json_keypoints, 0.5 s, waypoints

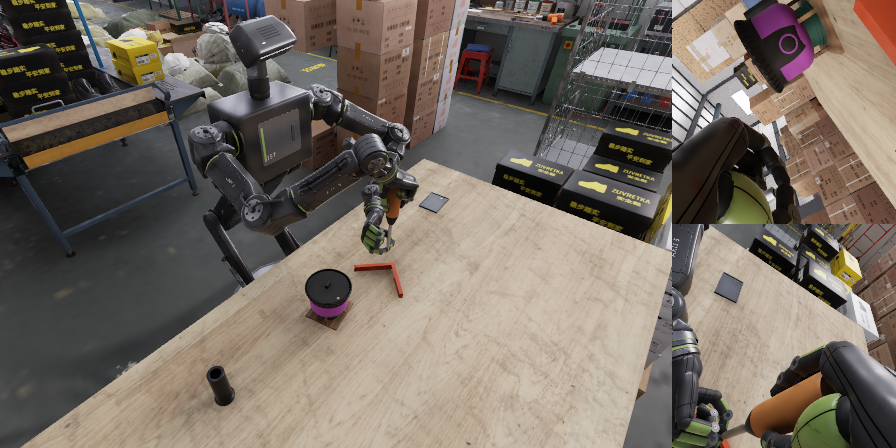R 535 5 301, -1 1 -100, 20 98 1, 28, tips 15 24 124, 24 67 125, 6 67 125, -10 43 56, -21 41 51. L 540 2 138, 97 -17 -14, 17 98 -2, 0, tips 19 -39 106, 20 -52 108, 7 -45 64, -10 -42 58, -21 -41 52. Base. Camera 950 -672 884, -52 57 -64, 74 67 -1
{"right": {"points": [536.3, 4.5, 421.1, 530.3, -18.1, 300.9, 540.1, 28.9, 301.2], "thumb": [14.7, 23.8, 124.4], "index": [23.9, 66.9, 125.4], "middle": [6.4, 66.8, 125.2], "ring": [-9.7, 42.9, 55.9], "little": [-21.5, 41.3, 51.1]}, "left": {"points": [423.1, 23.1, 155.1, 541.8, 12.0, 138.0, 538.3, -7.7, 138.4], "thumb": [18.6, -39.2, 106.1], "index": [19.5, -51.5, 107.5], "middle": [6.8, -44.9, 64.4], "ring": [-10.0, -41.9, 57.7], "little": [-21.5, -41.4, 52.2]}, "base": [0.0, 0.0, 0.000]}

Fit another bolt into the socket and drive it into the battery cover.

{"right": {"points": [537.6, 6.7, 417.0, 533.1, -8.9, 296.9, 540.2, 24.1, 297.1], "thumb": [16.3, 44.8, 118.5], "index": [22.0, 56.6, 122.2], "middle": [5.5, 56.5, 120.8], "ring": [-9.8, 43.1, 55.7], "little": [-21.0, 40.6, 51.6]}, "left": {"points": [422.4, 22.9, 156.0, 541.0, 12.3, 138.2, 537.6, -7.4, 138.6], "thumb": [19.1, -42.0, 104.9], "index": [20.0, -48.5, 105.2], "middle": [6.8, -44.4, 64.4], "ring": [-10.1, -42.1, 57.5], "little": [-21.2, -41.5, 52.1]}, "base": [-0.2, -0.7, 0.000]}
